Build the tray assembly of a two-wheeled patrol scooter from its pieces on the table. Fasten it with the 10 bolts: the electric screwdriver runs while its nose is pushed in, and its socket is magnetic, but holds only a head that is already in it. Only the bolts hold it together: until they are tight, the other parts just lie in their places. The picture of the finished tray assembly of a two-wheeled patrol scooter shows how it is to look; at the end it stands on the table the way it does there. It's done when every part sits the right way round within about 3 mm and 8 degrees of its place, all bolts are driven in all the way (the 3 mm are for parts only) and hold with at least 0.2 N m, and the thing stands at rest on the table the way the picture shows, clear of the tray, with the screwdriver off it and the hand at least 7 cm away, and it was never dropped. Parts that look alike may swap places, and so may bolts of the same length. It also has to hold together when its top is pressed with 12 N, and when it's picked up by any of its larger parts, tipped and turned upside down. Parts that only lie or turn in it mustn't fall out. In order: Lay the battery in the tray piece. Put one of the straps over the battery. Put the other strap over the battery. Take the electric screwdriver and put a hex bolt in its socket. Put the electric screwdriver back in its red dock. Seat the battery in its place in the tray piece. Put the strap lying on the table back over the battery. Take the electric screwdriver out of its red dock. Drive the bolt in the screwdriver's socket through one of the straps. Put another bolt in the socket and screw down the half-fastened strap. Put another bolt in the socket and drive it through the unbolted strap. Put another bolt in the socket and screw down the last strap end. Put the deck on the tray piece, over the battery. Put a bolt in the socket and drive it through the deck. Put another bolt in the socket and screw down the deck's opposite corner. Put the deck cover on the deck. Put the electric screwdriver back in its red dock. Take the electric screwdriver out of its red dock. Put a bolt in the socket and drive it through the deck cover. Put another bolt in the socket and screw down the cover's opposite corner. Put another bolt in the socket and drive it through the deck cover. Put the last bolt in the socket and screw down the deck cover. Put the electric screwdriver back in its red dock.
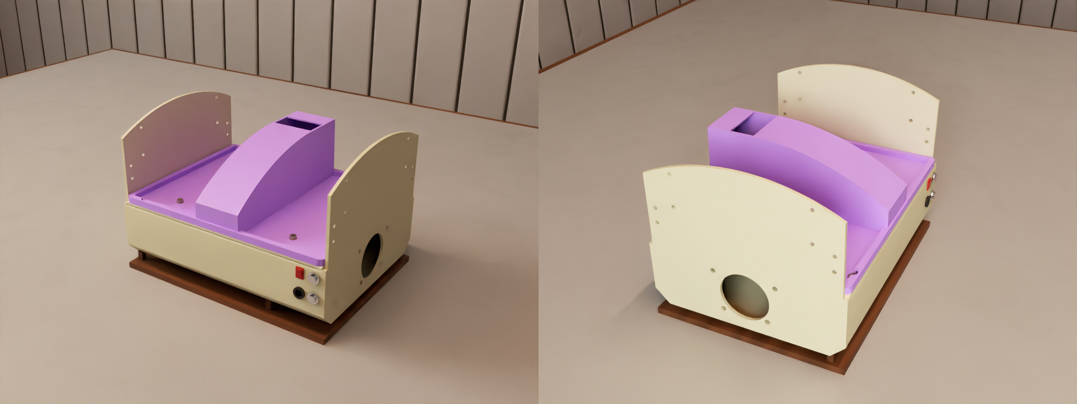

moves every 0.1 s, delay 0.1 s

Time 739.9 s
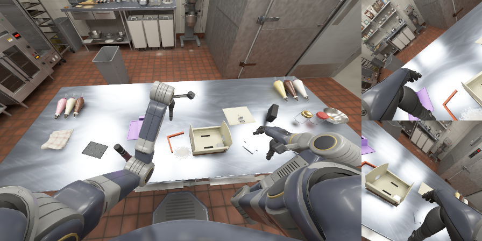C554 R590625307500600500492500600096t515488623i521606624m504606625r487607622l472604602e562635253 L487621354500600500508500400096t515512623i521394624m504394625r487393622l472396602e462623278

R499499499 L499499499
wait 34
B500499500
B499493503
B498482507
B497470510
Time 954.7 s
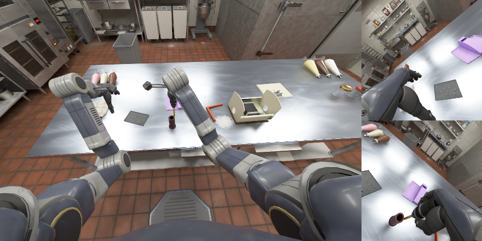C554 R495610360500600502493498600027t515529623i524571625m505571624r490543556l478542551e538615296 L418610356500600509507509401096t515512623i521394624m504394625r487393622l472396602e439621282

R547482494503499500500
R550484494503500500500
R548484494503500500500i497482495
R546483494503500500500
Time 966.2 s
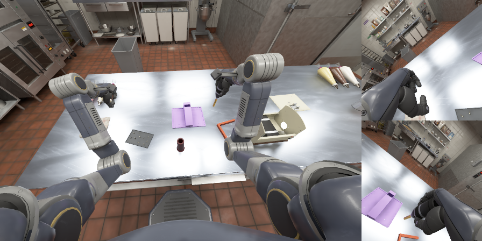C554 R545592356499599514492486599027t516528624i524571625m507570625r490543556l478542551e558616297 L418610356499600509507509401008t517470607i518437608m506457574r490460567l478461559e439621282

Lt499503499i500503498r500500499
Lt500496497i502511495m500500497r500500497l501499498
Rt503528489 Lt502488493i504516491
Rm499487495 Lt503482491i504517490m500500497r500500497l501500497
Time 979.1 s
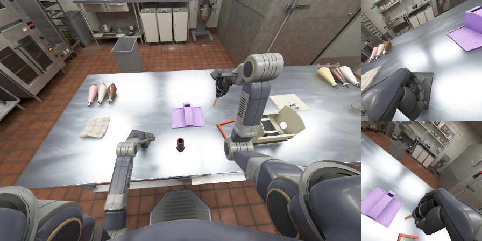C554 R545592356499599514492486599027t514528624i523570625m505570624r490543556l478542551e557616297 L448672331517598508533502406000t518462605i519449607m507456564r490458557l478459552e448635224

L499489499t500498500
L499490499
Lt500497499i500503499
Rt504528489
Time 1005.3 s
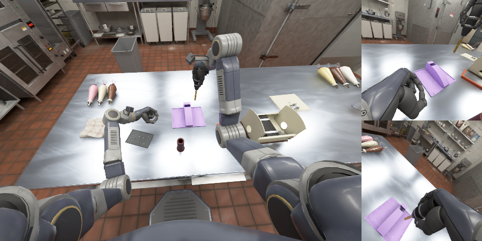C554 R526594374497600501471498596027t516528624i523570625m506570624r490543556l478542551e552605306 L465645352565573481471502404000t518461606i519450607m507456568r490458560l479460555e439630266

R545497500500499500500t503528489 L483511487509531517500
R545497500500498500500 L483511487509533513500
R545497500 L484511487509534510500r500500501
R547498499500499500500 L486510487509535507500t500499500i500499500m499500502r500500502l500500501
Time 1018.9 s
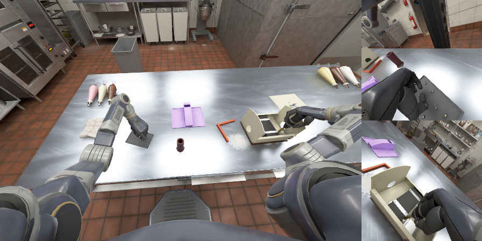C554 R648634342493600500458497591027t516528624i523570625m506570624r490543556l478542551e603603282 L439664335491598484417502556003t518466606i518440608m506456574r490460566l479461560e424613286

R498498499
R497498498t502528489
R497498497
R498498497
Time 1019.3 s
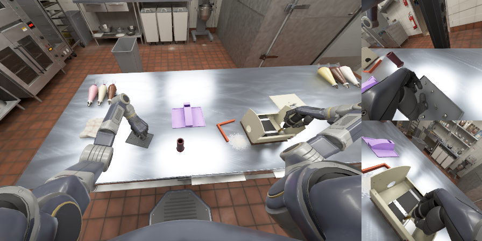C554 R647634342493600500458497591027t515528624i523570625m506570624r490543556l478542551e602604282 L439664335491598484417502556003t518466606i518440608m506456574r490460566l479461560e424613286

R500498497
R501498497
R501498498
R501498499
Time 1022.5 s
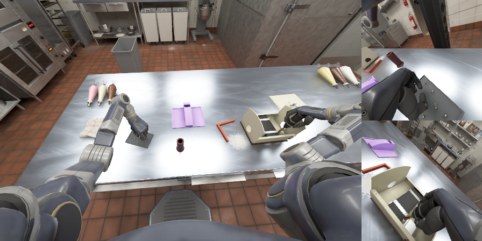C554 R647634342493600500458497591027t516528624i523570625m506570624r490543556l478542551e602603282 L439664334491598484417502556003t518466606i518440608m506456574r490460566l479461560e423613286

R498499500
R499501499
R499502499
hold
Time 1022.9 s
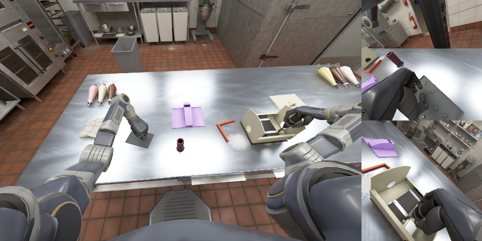C554 R647634342493600500458497591027t516528624i523570625m506570624r490543556l478542551e602604282 L439664335491598484417502556003t518466606i518440608m506456574r490460566l479461560e424613286

hold
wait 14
Rt502528490
hold
hold
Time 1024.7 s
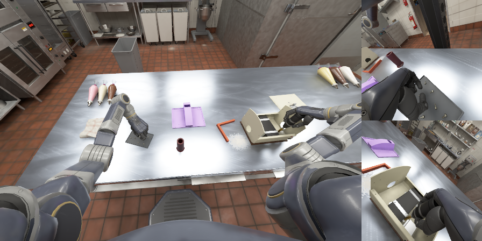C554 R647634342493600500458497591027t515528624i523570625m506570624r490543556l478542551e602604282 L439664335491598484417502556003t518466606i518440608m506456574r490460566l479461560e424613286

R499501498t503528489
R500500497
hold
R500500497
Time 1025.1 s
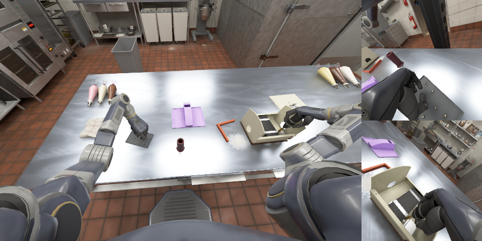C554 R647634342493600500458497591027t515528624i523570625m506570624r490543556l478542551e603604282 L439664335491598484417502556003t518466606i518440608m506456574r490460566l479461560e424613286

R500500497
R500499498
R500499500
R500499501
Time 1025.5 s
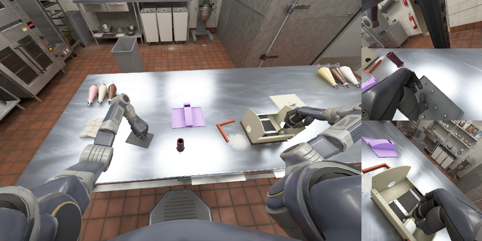C554 R648635341493600500458497591027t515528624i523570625m506570624r490543556l478542551e603604282 L439664335491598484417502556003t518466606i518440608m506456574r490460566l479461560e424613286

R499497502
R497496501
R496496499t504528489
R496498497
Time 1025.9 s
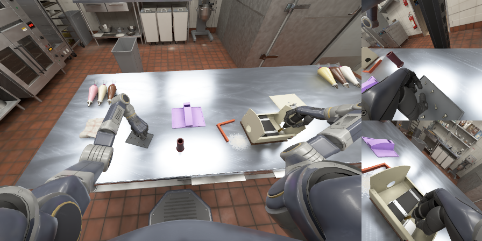C554 R647634342493600500458497591027t515528624i523570625m506570624r490543556l478542551e602604282 L439664335491598484417502556003t518466606i518440608m506456574r490460566l479461560e424613286

R498498496
Rm500488496
R501498497
R501498498
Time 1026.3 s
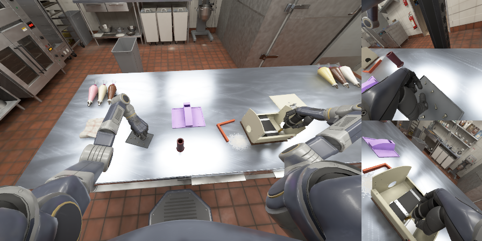C554 R647635341493600500458497591027t515528624i523570625m506570624r490543556l478542551e602604282 L439664334491598484417502556003t518466606i518440608m506456574r490460566l479461560e423613286

hold
R499498500
hold
R498498500
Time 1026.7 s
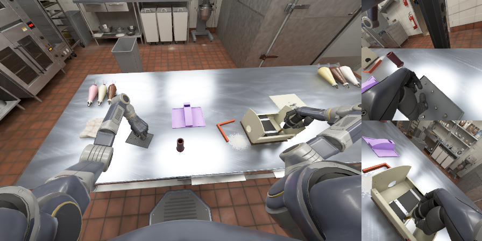C554 R647635341493600500458497591027t515528624i523570625m506570624r490543556l478542551e602604282 L439664334491598484417502556003t518466606i518440608m506456574r490460566l479461560e424613286

hold
hold
hold
hold
hold
hold
hold
R499498499
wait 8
R499499499
R498503499500500499500
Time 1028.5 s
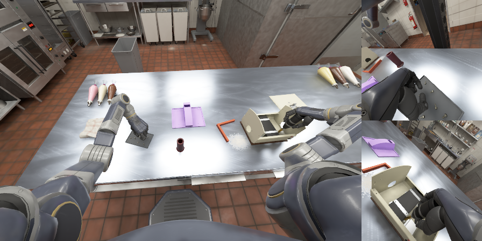C554 R647635342493600500458497591027t515528624i523570625m506570624r490543556l478542551e602604282 L439664334491598484417502556003t518466606i518440608m506456574r490460566l479461560e424613286

R498506499499500498500
R498508499
hold
hold
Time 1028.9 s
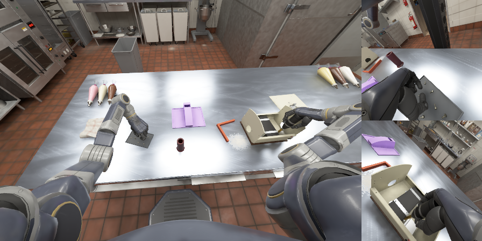C554 R647636342495600500458498591027t515528623i523570625m506570624r490543556l478542551e602605282 L440664335491598484417502556003t518466606i518440608m506456574r490460566l479461560e424613286

hold
R499505498
R499505498
R499506497
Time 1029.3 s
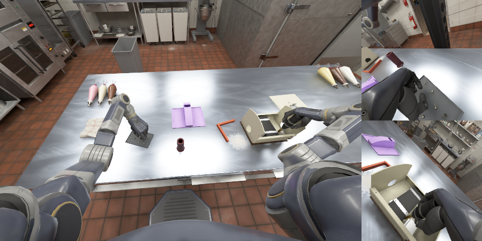C554 R647636342495600500458498591027t515528623i523570625m506570624r490543556l478542551e602605282 L439664335491598484417502556003t518466606i518440608m506456574r490460566l479461560e424613286

Rm500487495
R500506499i498483495
Rt502528489
R499507498m500488496
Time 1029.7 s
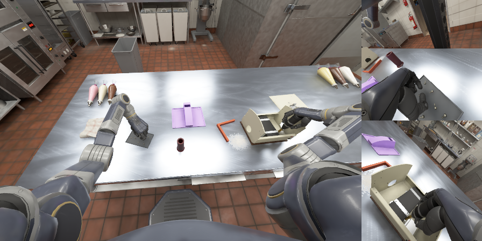C554 R647637342495600500458498591027t516528623i524571625m506569624r490543556l478542551e602605282 L440664335491598484417502556003t518466606i518440608m506456574r490460566l479461560e424613286

Rt503529489
hold
R499508498
hold
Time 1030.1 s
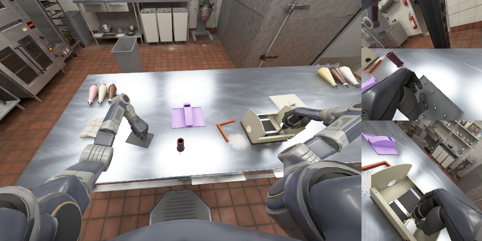C554 R647637342495600500458498591027t514528623i524570625m505569624r490543556l478542551e602605282 L440664335491598484417502556003t518466606i518440608m506456574r490460566l479461560e424613286

hold
hold
R499507498
hold
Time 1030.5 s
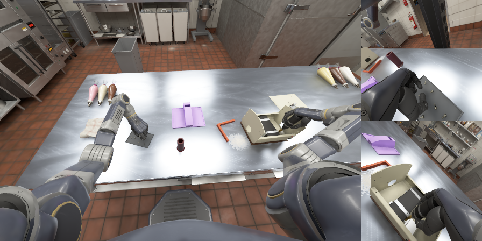C554 R647637342495600499458499591027t514528623i524570625m505569624r490543556l478542551e602605282 L440664335491598484417502556003t518466606i518440608m506456574r490460566l479461560e424613286

hold
hold
hold
hold
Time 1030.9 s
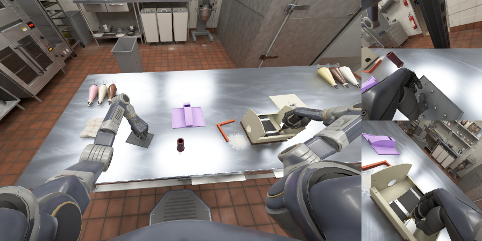C554 R647637342495600499458499591027t514528623i524570625m505569624r490543556l478542551e602605282 L440664335491598484417502556003t518466606i518440608m506456574r490460566l479461560e424613286

hold
hold
hold
hold
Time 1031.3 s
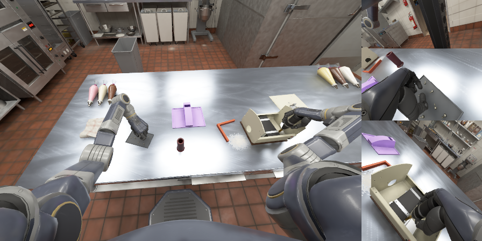C554 R647637342495600499458499591027t514528623i524570625m505569624r490543556l478542551e602605282 L440664335491598484417502556003t518466606i518440608m506456574r490460566l479461560e424613286

hold
R498508498
hold
hold
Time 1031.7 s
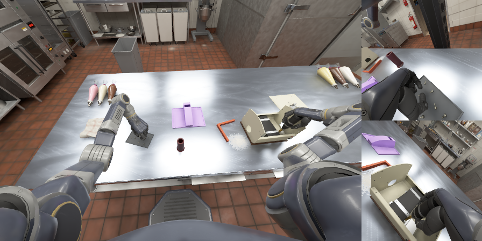C554 R647637342495600500458498591027t514528623i524570625m505569624r490543556l478542551e602605282 L440664335491598484417502556003t518466606i518440608m506456574r490460566l479461560e424613286

hold
hold
hold
hold
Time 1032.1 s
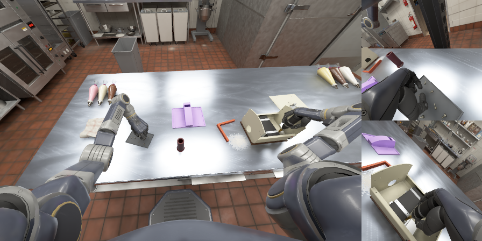C554 R647637342495600500458498591027t514528623i524570625m505569624r490543556l478542551e602605282 L440664335491598484417502556003t518466606i518440608m506456574r490460566l479461560e424613286

R499507498
hold
hold
hold
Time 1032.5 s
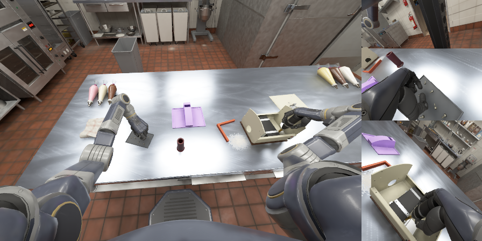C554 R647637342495600500458498591027t514528623i524570625m505569624r490543556l478542551e602605282 L440664335491598484417502556003t518466606i518440608m506456574r490460566l479461560e424613286

hold
hold
hold
hold
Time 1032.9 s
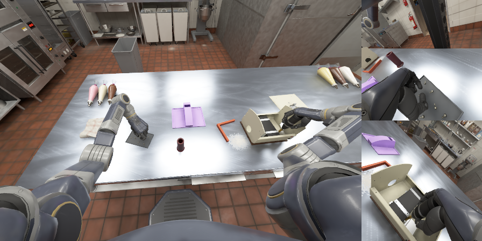C554 R647637342495600500458498591027t514528623i524570625m505569624r490543556l478542551e602605282 L440664335491598484417502556003t518466606i518440608m506456574r490460566l479461560e424613286

R498507500498500500500
R497506503495500499500
R496506502495500498500
R495506498499500497500t504528489
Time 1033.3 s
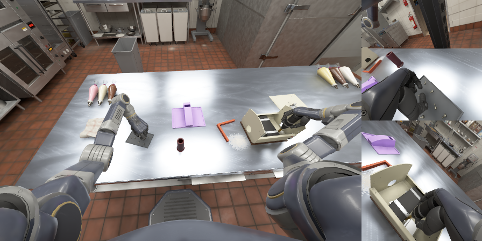C554 R647637344497600496458502591027t514528623i524570625m505569624r490543556l478542551e601605283 L440664335491598484417502556003t518466606i518440608m506456574r490460566l479461560e424613286

R496506494503500497500 L500499499
R498506492504500499500
R501506491504500501500
R503506492504500503500
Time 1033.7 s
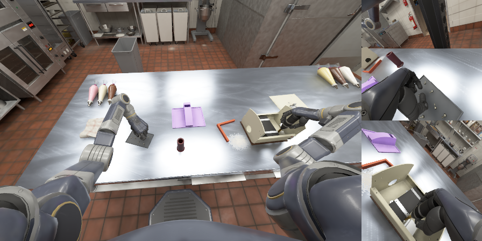C554 R646637342499600500458499591027t515528623i525570625m505569624r490543556l478542551e599609281 L440664335491598484417502556003t518466606i518440608m506456574r490460566l479461560e424613286

R505506495503500504500
R506506498501500505500
R506506500499500505500
R504506501497500504500
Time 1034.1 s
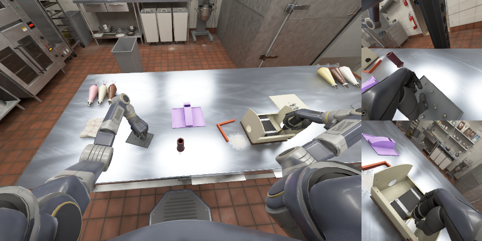C554 R648637341493600504459494591027t515528623i524570625m505569624r490543556l478542551e602605281 L439664335491598484417502556003t518466606i518440608m506456574r490460566l479461560e424613286

R502506502496500503500
R500506503494500502500
R497506503494499500500
R495506502495499498500
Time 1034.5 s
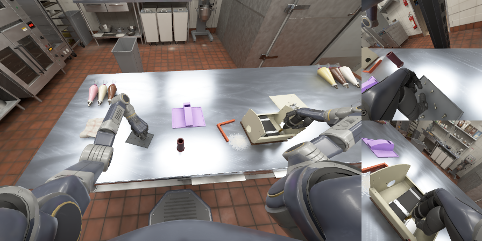C554 R649637343490599498459497591027t514528623i524570625m505569624r490543556l478542551e605601283 L439664335491598484417502556003t518466606i518440608m506456574r490460566l479461560e424613286

R494506501496500496500
R493506499497500495500
R495506496500500497500
R499505494503500500500t504520493i498484496m500492498
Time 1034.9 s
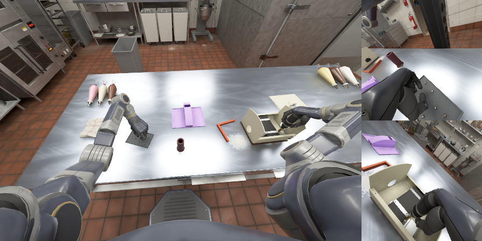C554 R647638343496600495458503591000t516546617i522559622m506559621r490543556l478542551e602604283 L439664335491598484417502556003t518466606i518440608m506456574r490460566l479461560e424613286

R502501493504501501500m500494499
Rt501508498i499491498m500494499
R498498500499500499500t502510496i499489497m500494499
Rt502512495i499488496m500493498
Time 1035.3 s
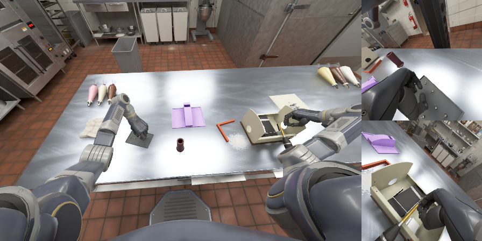C554 R647639342495600499459499591000t517551617i523557623m506554621r490543556l478542551e601606282 L439664335491598484417502556003t518466606i518440608m506456574r490460566l479461560e424613286

Rt502513494i498487495m500493497
Rt502514493i497487495m499492497
Ri497486495m499492497
Rt502514493
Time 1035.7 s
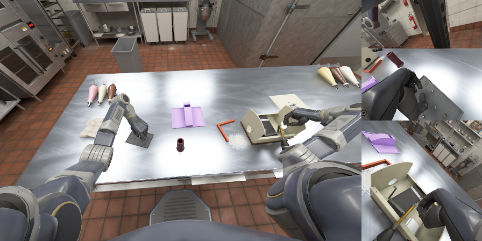C554 R647638342496600497459501591000t516551618i523556624m505552621r490543556l478542551e601606282 L439664335491598484417502556003t518466606i518440608m506456574r490460566l479461560e424613286

Rt502515492i498485494m500493496
Rm500493496
Rt502516492i497485494m500492496
hold
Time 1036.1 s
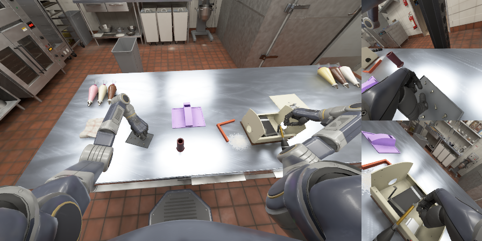C554 R647638342496600497459501591000t516552619i523555625m505551621r490543556l478542551e601606282 L439664335491598484417502556003t518466606i518440608m506456574r490460566l479461560e424613286

hold
Rt503517491i497484493m500492496
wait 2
Rt502517490m500493496
Ri495485494
hold
Rm500493497
Ri496484493
hold
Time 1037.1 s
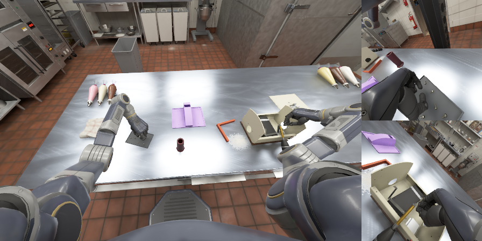C554 R647638342496600497459501591000t517552619i525553625m505548621r490543556l478542551e601606282 L439664335491598484417502556003t518466606i518440608m506456574r490460566l479461560e424613286

Rt503518490m500493496
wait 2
Ri494485493
hold
Ri496483493
hold
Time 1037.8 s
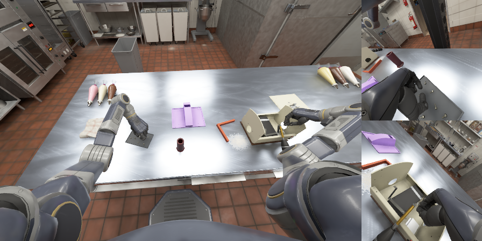C554 R647638342496600497459501591000t516552619i521556626m505547621r490543556l478542551e601606282 L439664335491598484417502556003t518466606i518440608m506456574r490460566l479461560e424613286

hold
Ri493490495m500493496
Rt502514492
Rm499496498
